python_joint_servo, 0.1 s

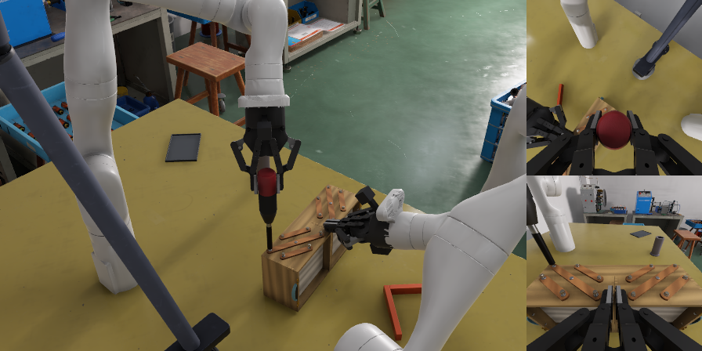R joints -10 50 -16 121 -76 58 -13, 388 -31 144, -13 92 -36, 99 14 0, 4. L joints 27 10 -6 103 -28 78 -66, 254 38 310, -37 -33 -87, -67 74 0, 35. Camera -348 -544 945, 57 56 -60, 68 -73 -4
right.servo_j([-0.169, 0.874, -0.284, 2.117, -1.326, 1.015, -0.227])
right.gripper.move(0.004)
left.servo_j([0.464, 0.176, -0.102, 1.795, -0.490, 1.355, -1.148])
left.gripper.move(0.035)

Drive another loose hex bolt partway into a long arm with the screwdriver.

right.servo_j([-0.165, 0.875, -0.280, 2.121, -1.327, 1.004, -0.224])
right.gripper.move(0.007)
left.servo_j([0.464, 0.179, -0.102, 1.791, -0.489, 1.357, -1.149])
left.gripper.move(0.021)
